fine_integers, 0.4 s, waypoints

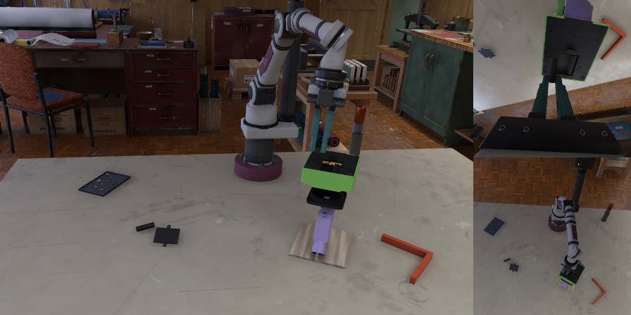R 495 35 299, 13 -9 -99, 42 91 -3, 13. Camera 1390 -289 674, -91 14 -40, 14 99 3
49518,3530,29863,6462,29262,-969,1299

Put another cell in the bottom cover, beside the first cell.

50109,5084,29304,7169,28834,-613,713
